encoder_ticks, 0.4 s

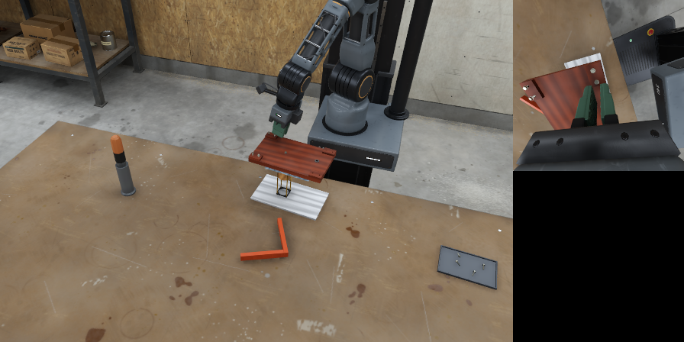R joints 26 -4 134 -15 47 86, 320 -164 203, -3 -19 -98, -98 20 -1, 10. Torso joints 460. Base. Camera 1387 123 979, -72 -24 -65, -32 95 0
2340,2004,3575,1880,2586,3026,10,460,0,0,2048

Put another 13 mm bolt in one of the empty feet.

2288,2039,3503,1901,2632,2961,15,460,0,0,2048
